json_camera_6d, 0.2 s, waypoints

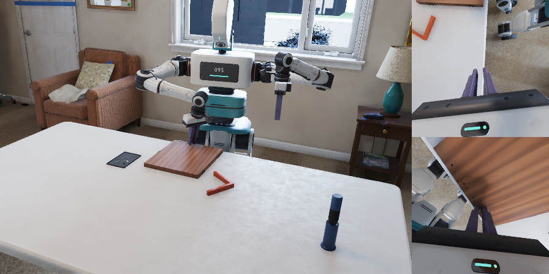R -73 24 1893, -19 78 59, -84 18 -51, 11. L 326 -94 1686, -3 93 37, 21 -36 91, 16. Base. Camera 767, 3 -93 -37
{"right": {"position": [-0.073, 0.024, 1.893], "rotation": [0.502, 0.593, -0.629, -0.844, 0.178, -0.505], "gripper": 0.011}, "left": {"position": [0.326, -0.094, 1.686], "rotation": [-0.977, -0.110, 0.184, 0.212, -0.356, 0.910], "gripper": 0.016}, "base": [0.000, 0.000, 0.000]}

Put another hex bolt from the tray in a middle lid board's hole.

{"right": {"position": [-0.074, 0.011, 1.888], "rotation": [0.526, 0.584, -0.619, -0.830, 0.193, -0.523], "gripper": 0.011}, "left": {"position": [0.325, -0.094, 1.686], "rotation": [-0.977, -0.110, 0.184, 0.212, -0.356, 0.910], "gripper": 0.016}, "base": [0.000, 0.000, 0.000]}
